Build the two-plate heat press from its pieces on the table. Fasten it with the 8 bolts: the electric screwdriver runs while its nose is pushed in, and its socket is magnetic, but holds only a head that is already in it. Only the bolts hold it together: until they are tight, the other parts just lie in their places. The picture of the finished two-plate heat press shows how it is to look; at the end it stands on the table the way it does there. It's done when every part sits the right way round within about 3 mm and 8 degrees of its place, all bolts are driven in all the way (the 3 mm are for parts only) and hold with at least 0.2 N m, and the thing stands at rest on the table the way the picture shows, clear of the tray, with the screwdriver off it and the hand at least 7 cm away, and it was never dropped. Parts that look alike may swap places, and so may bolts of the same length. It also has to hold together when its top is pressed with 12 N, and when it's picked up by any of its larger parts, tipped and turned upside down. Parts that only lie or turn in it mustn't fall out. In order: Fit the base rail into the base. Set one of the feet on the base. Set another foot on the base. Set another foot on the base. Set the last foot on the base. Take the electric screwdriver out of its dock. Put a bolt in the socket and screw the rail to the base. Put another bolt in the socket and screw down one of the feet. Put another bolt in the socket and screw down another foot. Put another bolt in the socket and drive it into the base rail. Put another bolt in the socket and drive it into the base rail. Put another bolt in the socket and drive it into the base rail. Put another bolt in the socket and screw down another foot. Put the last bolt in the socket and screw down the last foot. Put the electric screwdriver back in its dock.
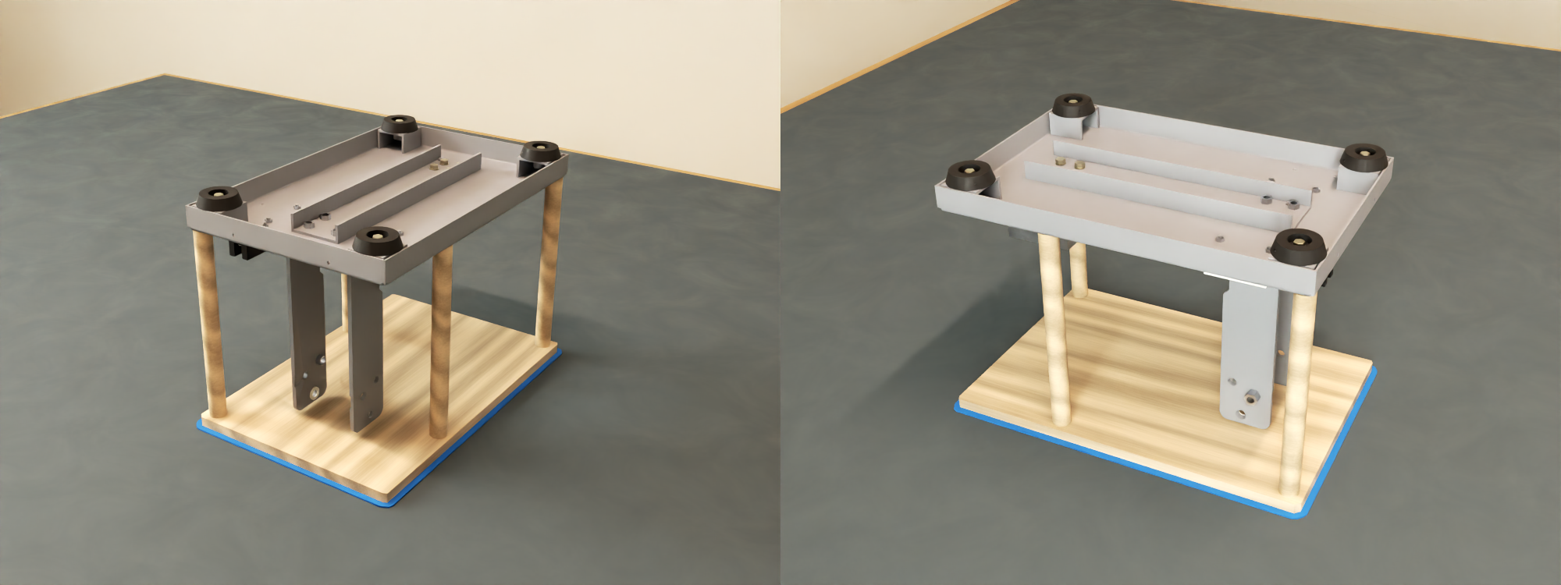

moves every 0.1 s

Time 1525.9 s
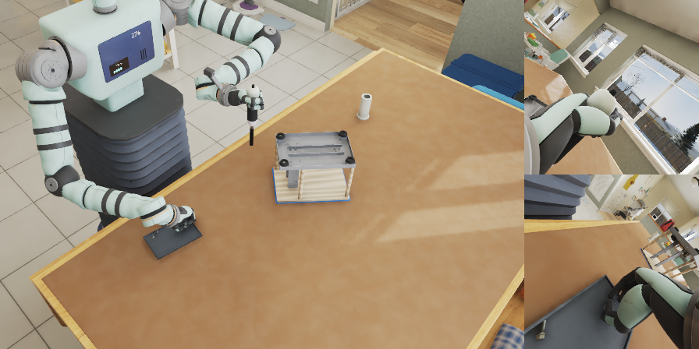C546 R440783469500600500565500576000t514532591i515547592m506537562e359737475 L495688492526490404404503474000t531446586i516471560m505472560e502691587

R494499497
R495499497t501498500i500502500
R497498499t500496500i499504500
Lm500489488
R499495501
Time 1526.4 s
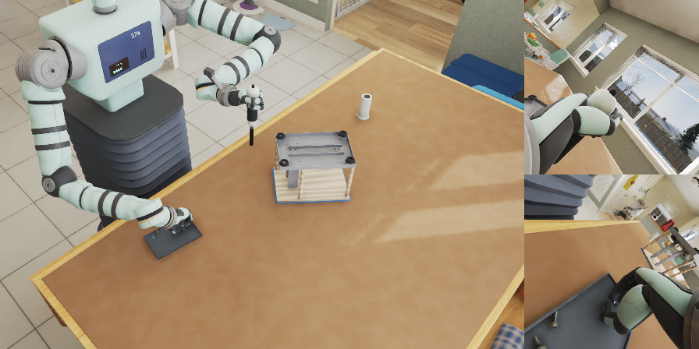C546 R439783468500600500565500576001t515530591i515549591m506537562e358737474 L495688492526490404404503474000t531446586i516471560m505472560e502691587

R499491501t500499500i500501500
R501489499503500502500
R502489497508500505500
R503490495511501507500
R504491494512501507500
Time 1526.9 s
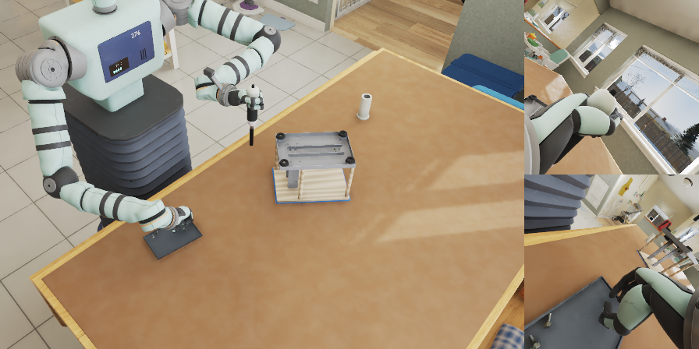C546 R439778466494599510566497575003t514528591i515551591m506537562e362733470 L495688492526490404404503474000t531446586i516471560m505472560e502691587

R504491494513501508500
R504490494513501508500
R503491494511501507500
R502493496509501506500
R501495499505500503500
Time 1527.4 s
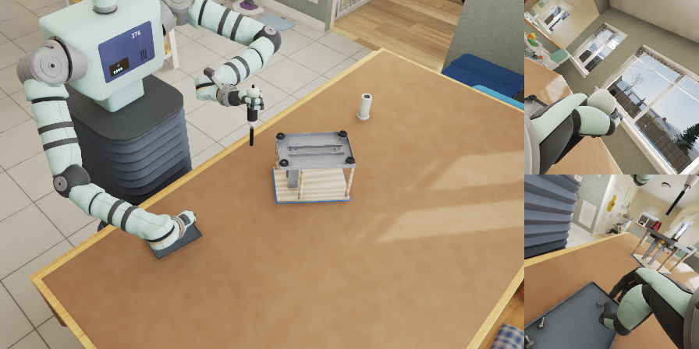C546 R441774464481593532568489572003t514528591i515551591m506537562e372727465 L495688492526490404404503474000t531446586i516471560m505472560e502691587

hold
R499498501500500500500 Lt497491494
hold
hold
Lm500489487
hold
hold
hold
hold
hold
Li502491481
hold
hold
hold
Lt498491494
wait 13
Lt498491494m501489487
hold
hold
hold
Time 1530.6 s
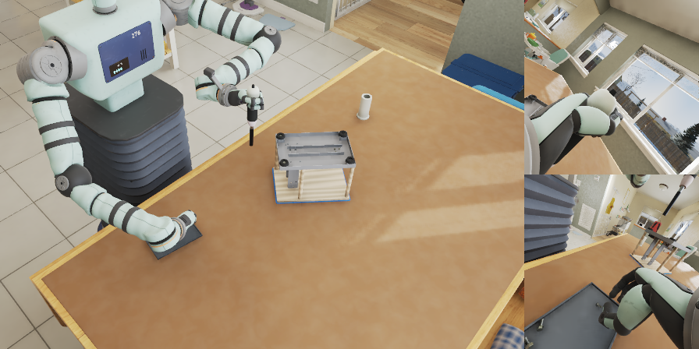C546 R441774463480592533568489572003t514528591i515551591m506537562e373726465 L495688492526490404404503474000t531445585i516471560m505472560e502691587

hold
Li501491481m500489487
hold
hold
hold
hold
hold
hold
hold
Lm499489487
hold
hold
hold
hold
hold
hold
Lm501489487
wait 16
Lm500489488
hold
hold
hold
hold
hold
hold
hold
hold
hold
hold
R497498500499504500500
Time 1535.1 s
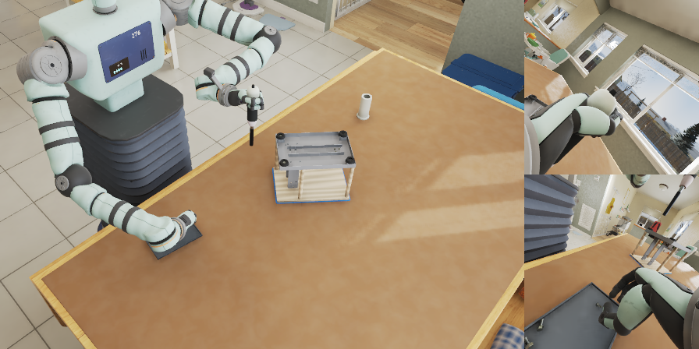C546 R441774463480592533568489572003t514528591i515551591m506537562e373726465 L495688492526490404404503474000t531445585i516471560m505472560e502691587

R494498499498509501500
R491498498496513502500e479510504
R490498498496516501500 Lm499489487
R489498498496517501500
R489498498496517502500
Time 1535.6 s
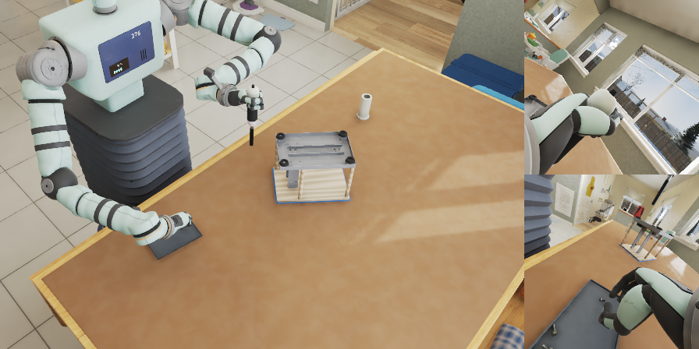C546 R437774462486594531584495554003t514528591i515551591m506537562e360731466 L495688492526490404404503474000t531445586i516471560m504472560e502691587

R490498498496517502500
R490497498496517502500
R489497498496517502500 Lm500489487
R489498498495517501500
R489498498495517501500 Lm501489487
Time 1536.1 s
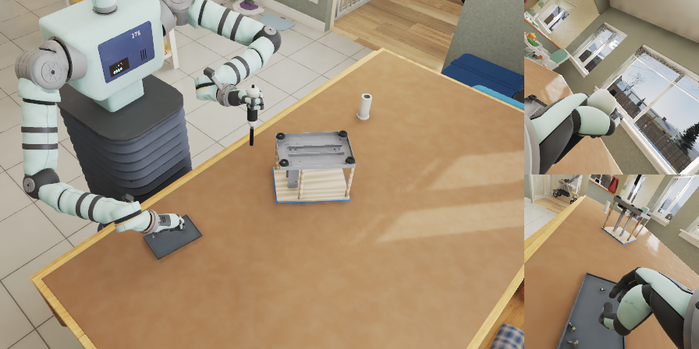C546 R432773460492596527597501523003t514528591i515551591m506537562e347734470 L495688492526490404404503474000t531445586i516471560m504472559e502691587

R490498498496517502500
R491498498497515502500
R492498499497512501500e490505510
R495498500498507501500
R498498500499503500500
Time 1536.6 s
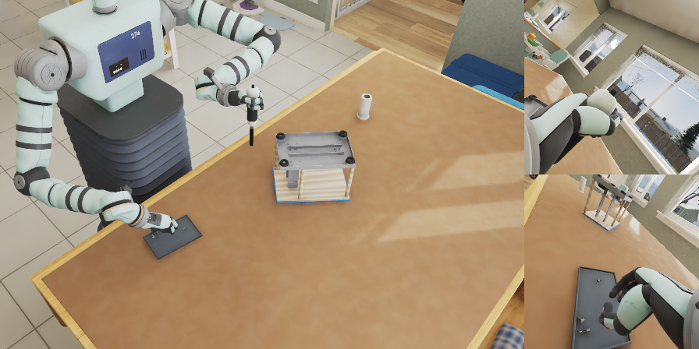C546 R428773459496597523600505499003t514528591i515551591m506537562e339736474 L495688492526490404404503474000t531445586i516471560m505472560e502691587

hold
Li502491481
hold
hold
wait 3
Re495489485
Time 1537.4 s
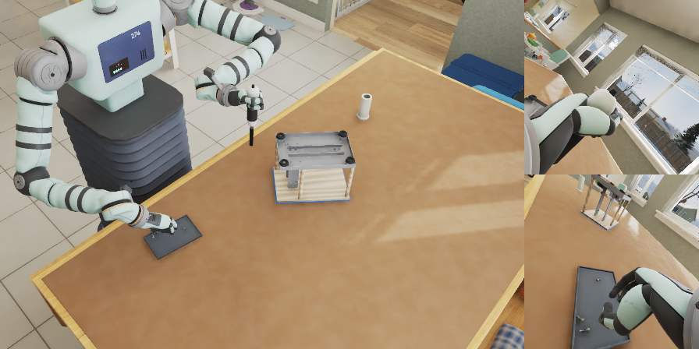C546 R428773459496597522600504498003t514528591i515551591m506537562e339736475 L495688492526490404404503474000t531445585i517471560m505472560e502691587

Re491476472
R499499501e491470468
Re494469469
Re498469471
Re500474478
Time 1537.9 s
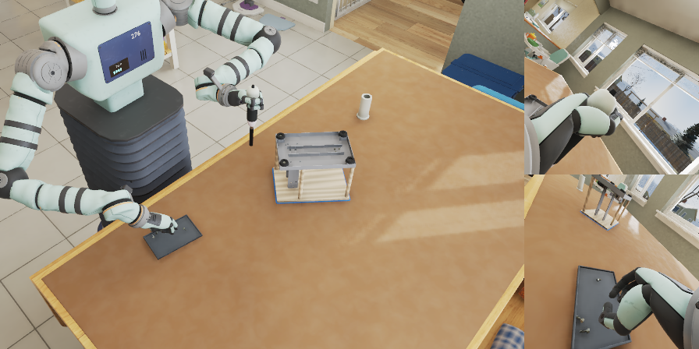C546 R428773458496597522600505498003t514528591i515551591m506537562e335721459 L495688492526490404404503474000t531445585i517471560m505472560e502692587

Lm500489488
R499498501
hold
Li501491481
hold
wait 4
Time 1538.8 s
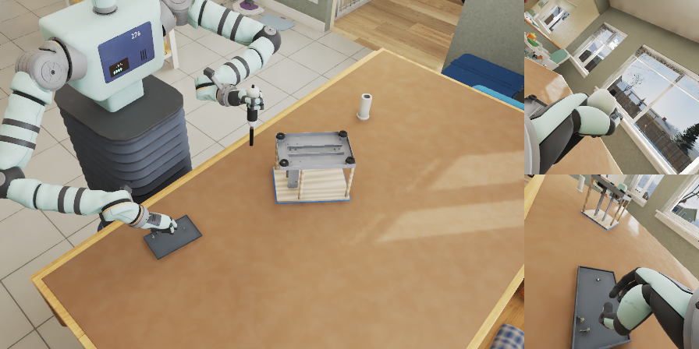C546 R428773459496597522600504498003t514528591i515551591m506537562e335718457 L495688492526490404404503474000t531445585i516471560m505472560e502692587

R497498500499504501500
R494498500497510501500
R492498500496514502500
R490498499496516502500
R489498498496517502500
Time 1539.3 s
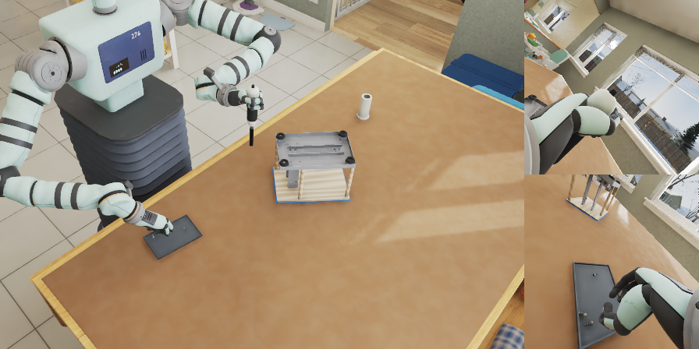C546 R425773458497598518597507479003t514528591i515551591m506537562e330718458 L495688492526490404404503474000t531445585i516471560m505472560e502692587

R490498498495517502500
R490498499495517502500
R490498499495517501500 Lm500489487
R490498499495517502500
R490497499495517502500
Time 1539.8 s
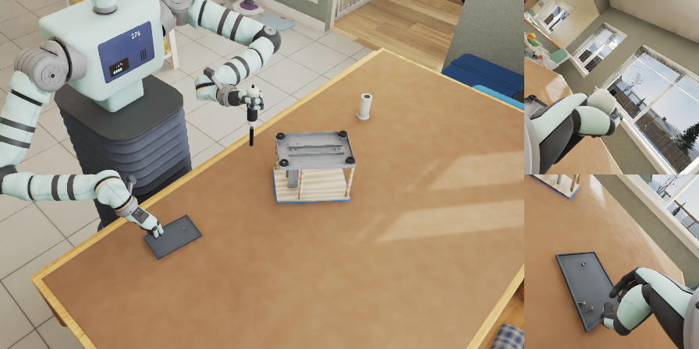C546 R420773456499599511587507451003t514528591i515551591m506537562e325723465 L495688492526490404404503474000t531445585i516471560m505472560e502692587

R491498499496517502500
R491498498496517502500
R491497498496515502500
R492498499496512502500
R496498500497507501500
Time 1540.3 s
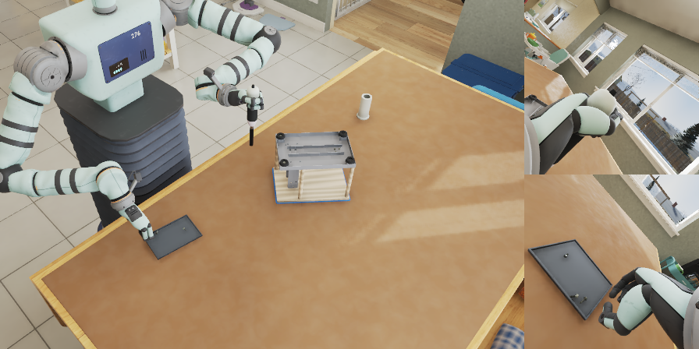C546 R415772454498600504566505425003t514528591i515551591m506537562e325729471 L495688492526490404404503474000t531445585i516471560m505472560e502692587

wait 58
Li502491481
hold
hold
hold
hold
hold
hold
hold
hold
hold
hold
hold
hold
Li501491481
hold
hold
hold
R500500502t500502500i500498500
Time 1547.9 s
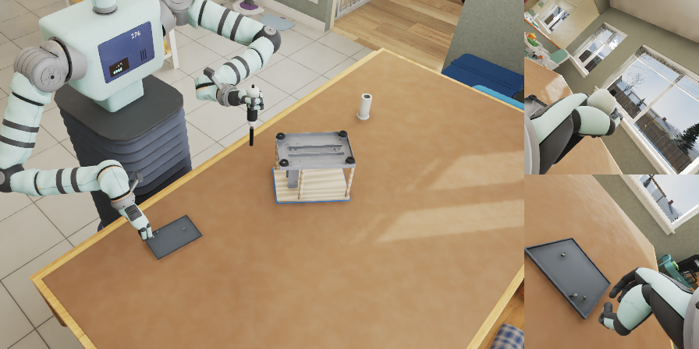C546 R414772454497600503565504424003t514528591i515551591m506537562e325730472 L495688492526490404404503474000t531445585i516471560m505472560e502692587

R501505503t500504499i500497499
R503510505t501508497i501494497m500500498
R505516507500499500500t502513493i502489494m500500497
R505519507500498500500t502517490i503485491
R504516505500497499500t502514492m500500497
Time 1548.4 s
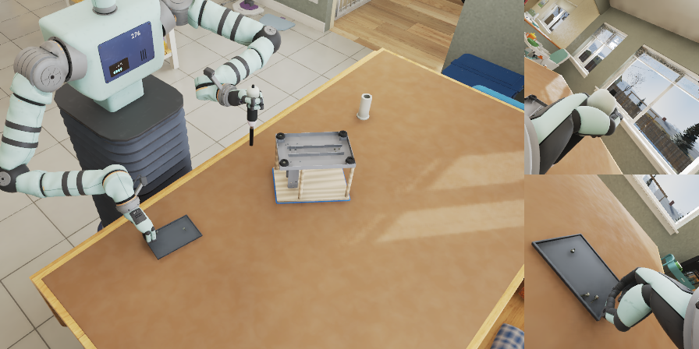C546 R416780456497600503566504425000t515535588i516544588m506537560e327732474 L495688492526490404404503474000t531445585i516471560m505472560e502692587

R503511503500494499500t502514492i503488493m500500497
R503505503500489500500t502514491i503487492
R505500503500484500500t502515490m500500497
R505499502500482500500i503486491
R503499502500481500500m500500498
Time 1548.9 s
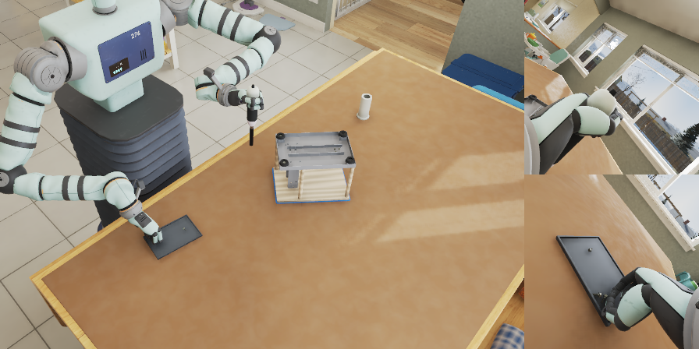C546 R419783458497600502581504442000t515536589i516544590m506537556e327729469 L495688492526490404404503474000t531445585i516471560m505472560e502692587

R502498502500481499500m500500498
R502498502500481499500t502516489i503485490m500500498
R502498503501481500500m500501498
R502498503501482500500
R502498502500482500500t503516488
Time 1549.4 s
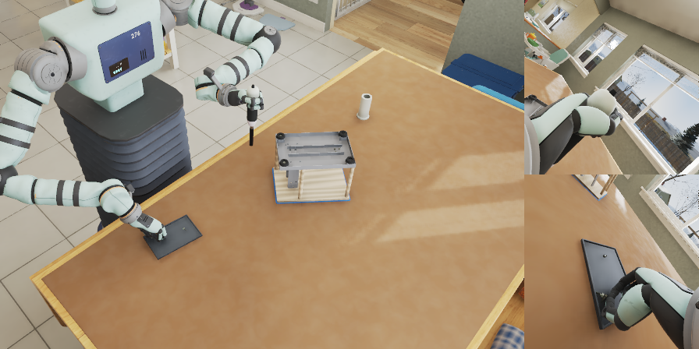C546 R420783459497600501597503474000t515536590i516544590m506538553e328720460 L495688492526490404404503474000t531445585i516471560m505472560e502692587

R501499502500481500500t503517488
R501499503501481500500i503485489
R501498504501481500500
R501498504500481500500
R501499504500481500500
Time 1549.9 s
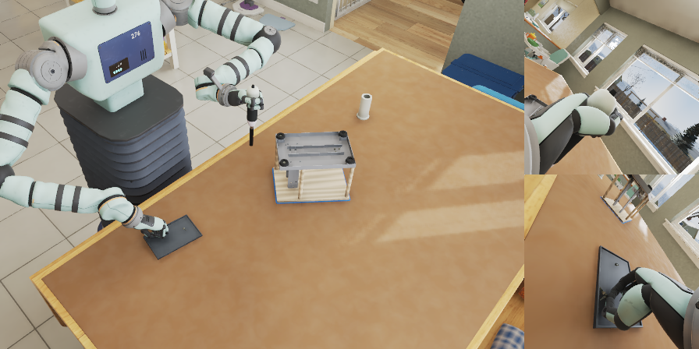C546 R421783460497600499599503510000t515536590i516544591m506538553e332710452 L495688492526490404404503473000t531445585i516471560m505472560e502692587

R501498504500482500500
R500497504500483500500t502515489i503486490m500500499
R500491503501492500500t502515490
R499486502501503499500t502515489
R497489502502511498500t502511492i502489493m500499502
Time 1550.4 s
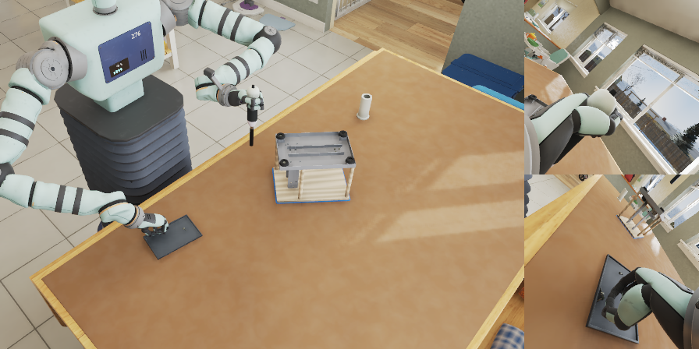C546 R421780461497600500596503528000t515536590i516544591m506538552e335705449 L495688492526490404404503474000t531445585i516471560m505472560e502692587

R496494502502516498500t500502497i500497498m500498506
R496495501502519498500t499496500i499503501m499499506
R497496502502519498500t499495500i499504501m499498507
R497496502502518497500t500495501i499505501m500500502
R497496502502518497500m500500502
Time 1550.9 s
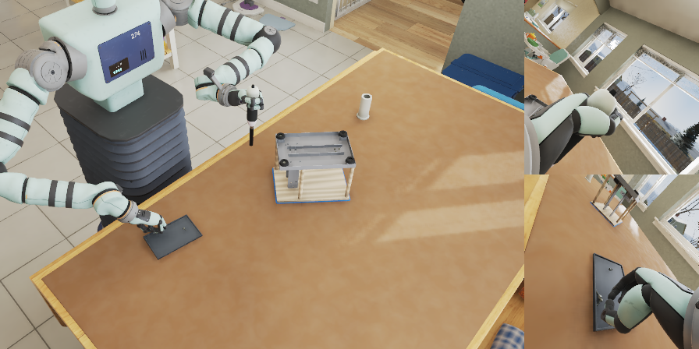C546 R420778461502600505600498496000t514532590i515547591m505535560e327710454 L495688492526490404404503474000t531445585i516471560m505472560e502692587

R496497502502519498500m500500502
R497497502502519498500t500498500i500502500m500500502
R497497501502518497500m500500502
R496497502502518497500t500498500i500502500m500501501
R496496502502519498500m500501501
